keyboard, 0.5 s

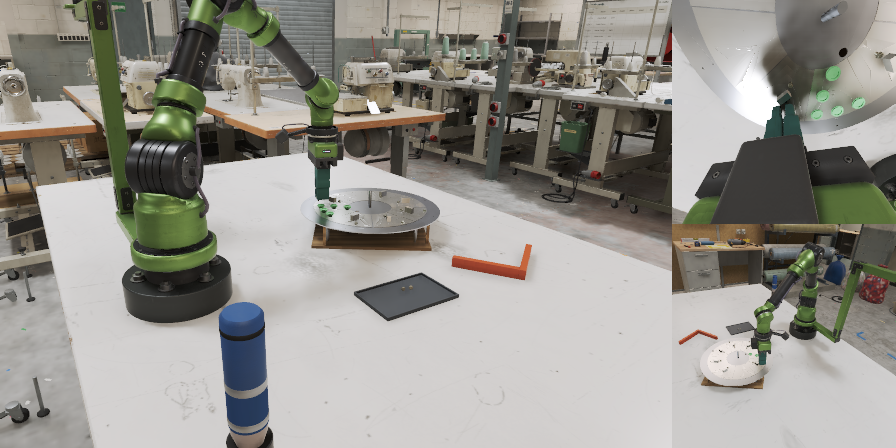R -29 330 1074, 0 100 0, 23 0 -97, 6. Camera 401, 0 35 94, 100 -1 0

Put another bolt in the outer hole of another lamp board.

> a1 f4 x6
